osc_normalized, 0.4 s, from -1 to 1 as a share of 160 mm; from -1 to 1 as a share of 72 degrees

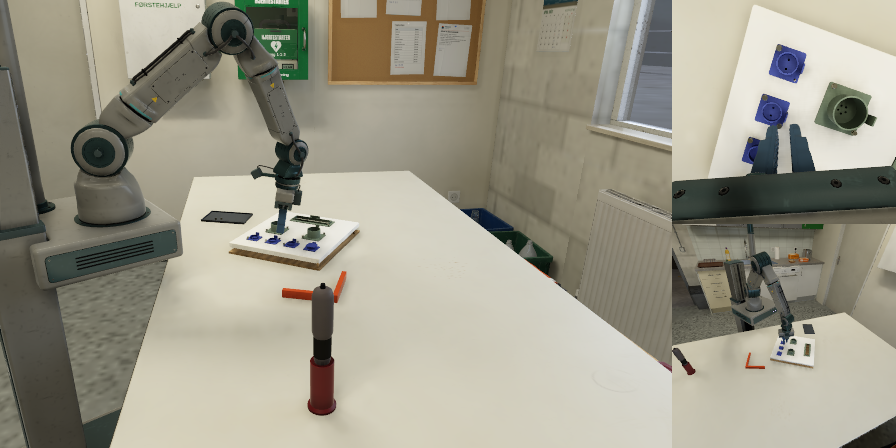R 480 -68 70, -12 10 -99, 62 79 1, 12. Base. Camera -253 -1186 569, 60 72 -34, 77 -64 2

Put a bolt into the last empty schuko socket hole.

[0.001, 0.335, 0.120, -0.085, -0.195, 0.294, 0.81, 0.000, 0.000, 0.000]
